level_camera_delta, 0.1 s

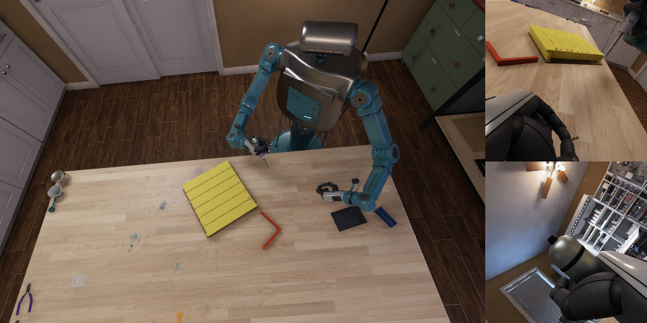R 82 886 541, 96 -28 9, 3 -22 -98, 0, tips 35 64 103, 20 38 68, 6 37 67. L 342 1082 408, -15 56 81, 91 -25 34, 0, tips 18 -40 105, 19 -53 107, 7 -45 63. Base. Camera 1157, -5 89 45, 100 6 0

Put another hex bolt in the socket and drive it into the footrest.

R533491524489482493500t499501499i501507489m500509490 L461493536530501504500t500497498i501504498m500500500
